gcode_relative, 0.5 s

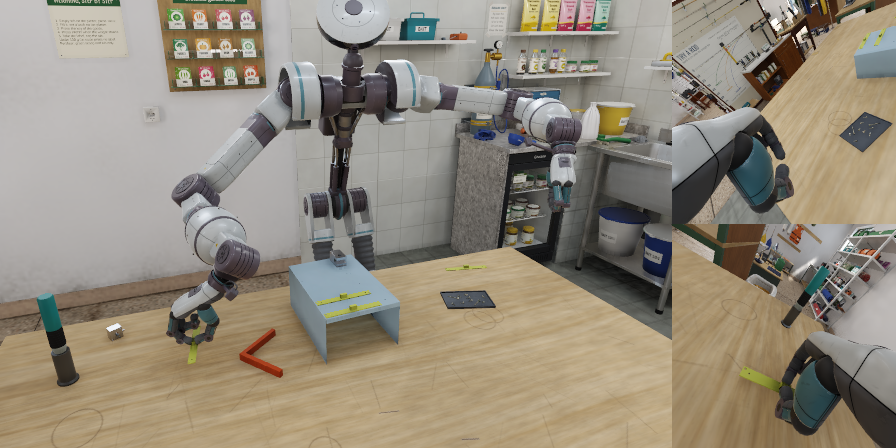R 609 -636 58, -2 -4 -100, -27 -96 4, 0, tips 24 46 133, 27 69 135, 8 56 79. L 615 451 274, 0 0 -100, -87 50 0, 1, tips 24 -43 133, 27 -74 135, 9 -54 92. Base. Camera 1628 -609 752, -88 31 -37, 33 94 -1

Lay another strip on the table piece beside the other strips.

T1 G91 G1 X-1.1 Y38.6 Z36.5 A0.6 B0.1 C22.1 S0.6
T2 G91 G1 X0.0 Y0.0 Z0.0 A0.0 B0.0 C0.0 S1.0
